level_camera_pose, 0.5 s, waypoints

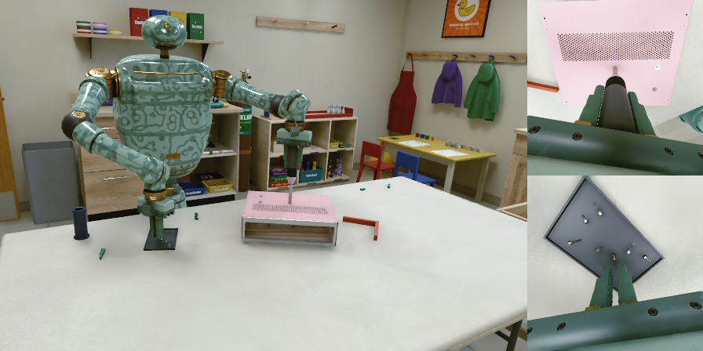R -318 566 1144, 1 100 0, 90 -1 -44, 9. L 114 362 1297, 0 100 -1, -96 0 29, 33. Base. Camera 600, 1 30 95, 100 -4 0
R420641536501600500590499456009 L529590574500600499404500529033 B500500500

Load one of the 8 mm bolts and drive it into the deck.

L529592574501600499404501529000
